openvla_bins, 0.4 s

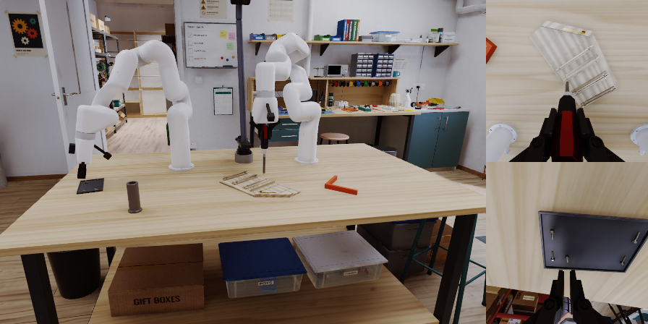R -683 44 1306, -20 96 20, 43 27 -86, 8. L 91 -120 1290, 1 96 29, -99 6 -16, 28. Camera 1245, 0 -96 -30

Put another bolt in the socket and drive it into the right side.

128 130 129 128 125 127 26 128 130 128 128 128 128 0
